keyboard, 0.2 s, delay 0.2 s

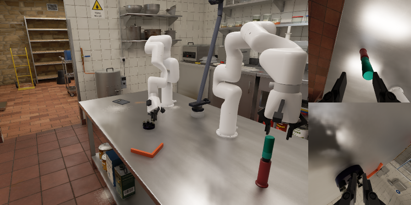R -10 530 1295, 1 67 -75, 68 -55 -48, 12. L 443 330 660, 0 100 0, -78 0 63, 56. Camera 584, -1 31 95, 100 2 0

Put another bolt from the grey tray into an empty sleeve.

R> a1 f2 x12
